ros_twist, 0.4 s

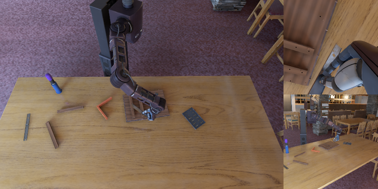R 381 -407 139, -77 -19 -60, 59 13 -80, 0, tips 13 30 104, 13 48 105, 5 36 60, -8 34 53, -18 33 48. Base. Camera 574 -865 1180, -23 47 -85, 89 46 2

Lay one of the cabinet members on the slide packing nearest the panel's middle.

twist: {linear: {x: -0.029, y: 0.036, z: -0.011}, angular: {x: 0.38, y: 0.06, z: 0.59}}
gripper: {position: 0.000}
thumb: {thumb_x: 0.000, thumb_y: 0.000, thumb_z: 0.000}
index: {index_x: 0.000, index_y: 0.000, index_z: 0.000}
middle: {middle_x: 0.000, middle_y: 0.000, middle_z: 0.000}
ring: {ring_x: 0.000, ring_y: 0.000, ring_z: 0.000}
little: {little_x: 0.000, little_y: 0.000, little_z: 0.000}
cmd_vel: {linear: {x: 0.000, y: 0.000}, angular: {z: 0.000}}
